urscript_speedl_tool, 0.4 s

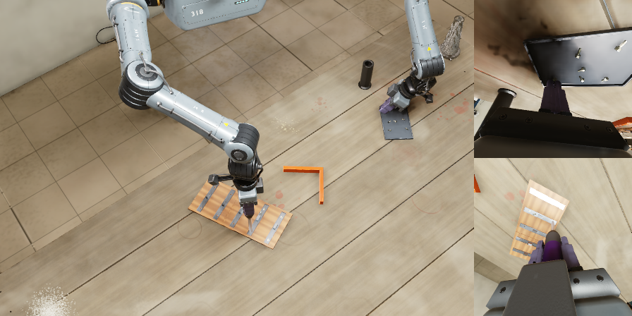R -64 1390 820, 0 100 0, 11 0 -99, 33. L 416 1543 1284, -44 88 15, -32 0 -95, 2. Base. Camera 1563, -6 81 58, 100 7 0

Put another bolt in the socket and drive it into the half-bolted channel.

speedl(in_tool([0.002, 0.000, -0.061, 0.00, 0.00, 0.00]), a=5) # right
rq_move(255) # right
speedl(in_tool([-0.031, 0.003, -0.061, 0.00, 0.00, 0.00]), a=5) # left
rq_move(255) # left
set_base([0.000, 0.000, 0.000])
